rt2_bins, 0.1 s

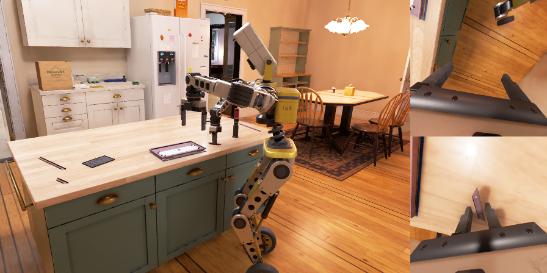R 337 -268 16, 0 0 -100, -13 -99 0, 30. L 370 300 282, 0 0 -100, -86 50 0, 110. Base. Camera 125 1529 620, 15 -94 -30, -99 -16 2

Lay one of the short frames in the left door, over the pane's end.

0 128 128 127 128 128 128 186 128 128 128 128 128 128 0 128 128 128
